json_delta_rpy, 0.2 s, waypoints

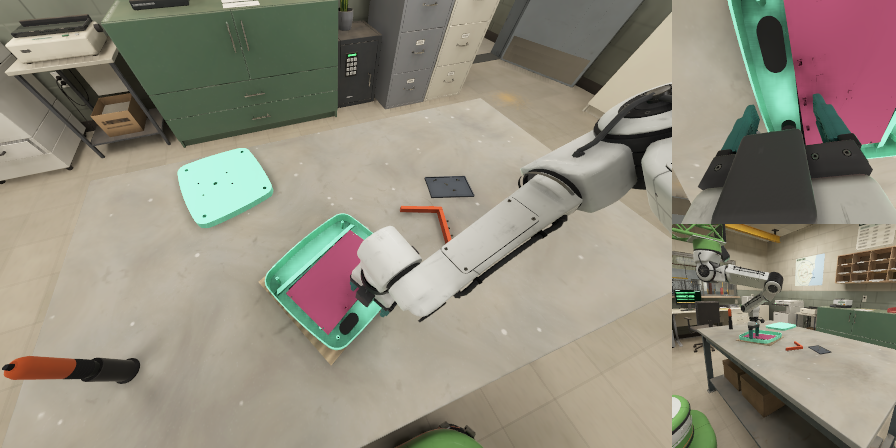R 631 40 812, 0 0 -100, 89 46 0, 78. Base. Head -20 56. Camera 509 171 1361, 52 -19 -83, -34 -94 0

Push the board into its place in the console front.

{"arm": {"position": {"x": -1.1, "y": -0.6, "z": 11.7}, "rotation": {"roll": 0.0, "pitch": 0.1, "yaw": -0.1}}, "base": {"forward": 0.0, "left": -0.1, "turn_left": 0.0}}
